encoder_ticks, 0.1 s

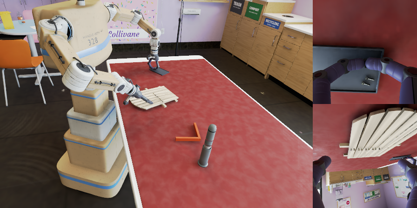R joints 71 40 -107 105 -15 -8 -9, 392 -57 107, 24 72 -65, -87 45 18, 110, tips 0 -64 146, 0 63 147. L joints 53 72 -82 80 -60 -6 73, 292 545 8, 0 0 -100, -92 39 0, 1, tips 0 9 130, 0 -8 131. Torso joints 530. Base. Camera 693 -1058 758, -18 81 -56, 97 25 6
2852,2500,830,3243,1880,1960,1944,110,0,-64,146,0,63,147,2649,2872,1117,2964,1369,1976,2878,1,0,9,130,0,-8,131,530,0,0,2048

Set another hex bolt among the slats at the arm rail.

2852,2501,830,3243,1881,1960,1944,110,0,-64,146,0,63,147,2668,2876,1127,2976,1338,1974,2887,0,0,5,128,0,-1,127,530,0,0,2048
